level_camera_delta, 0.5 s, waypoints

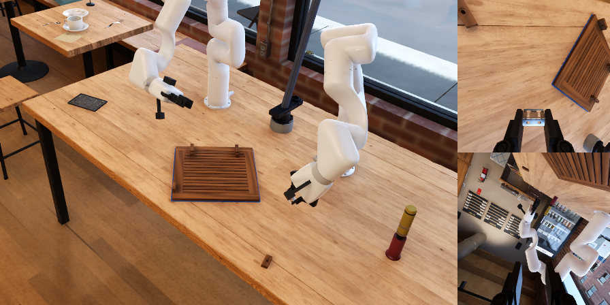R -115 896 1486, 74 0 -67, 58 50 64, 31. L 267 983 1100, -36 87 33, -55 -49 68, 27. Camera 1137, 3 60 80, 100 -6 0

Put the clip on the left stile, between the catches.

R559520447500501500500 L415463593526515547492
